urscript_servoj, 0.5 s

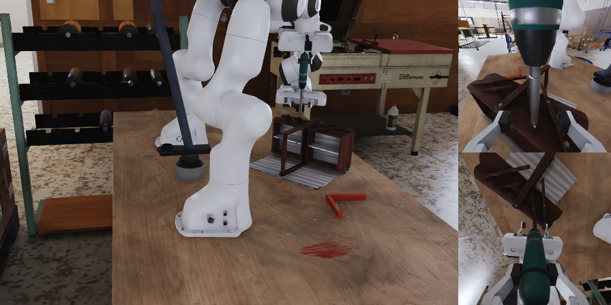R joints 30 14 25 94 -6 74 -19, 454 133 387, 1 0 -100, -96 26 -1, 30. L joints -18 18 20 134 67 87 29, 461 148 212, -34 -93 -14, -94 34 0, 56. Camera -231 -1581 674, 22 91 -34, 98 -22 3
servoj([0.5168, 0.2431, 0.4308, 1.6342, -0.1090, 1.2859, -0.3376]) # right
rq_move(158) # right
servoj([-0.3124, 0.3084, 0.3572, 2.3472, 1.1717, 1.5113, 0.5065]) # left
rq_move(76) # left

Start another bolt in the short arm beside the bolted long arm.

servoj([0.5181, 0.2453, 0.4310, 1.6227, -0.1101, 1.2990, -0.3368]) # right
rq_move(254) # right
